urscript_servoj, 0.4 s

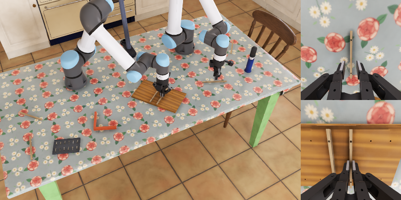R joints 38 27 105 132 90 89, 439 42 797, 0 1 -100, 79 62 1, 5. L joints -19 2 135 136 90 47, 466 421 823, 0 0 -100, 92 -40 0, 28. Camera 1603 -565 2151, -62 28 -73, 42 91 -1
servoj([0.6556, 0.4710, 1.8409, 2.3106, 1.5658, 1.5594]) # right
rq_move(241) # right
servoj([-0.3396, 0.0313, 2.3524, 2.3815, 1.5712, 0.8223]) # left
rq_move(172) # left

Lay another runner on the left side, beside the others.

servoj([0.6570, 0.4727, 1.8410, 2.3122, 1.5692, 1.5603]) # right
rq_move(255) # right
servoj([-0.3369, 0.1085, 2.3838, 2.4894, 1.5712, 0.8250]) # left
